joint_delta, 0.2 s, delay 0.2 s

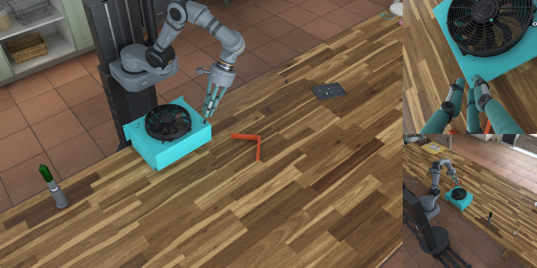R joints -20 -1 22 97 -54 86 -93, 556 43 192, 4 -48 -88, -98 -19 5, 19. Torso joints 661. Base. Camera 1433 -597 1205, -57 39 -72, 60 80 -4

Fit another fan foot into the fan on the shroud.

R622490435500741440176500
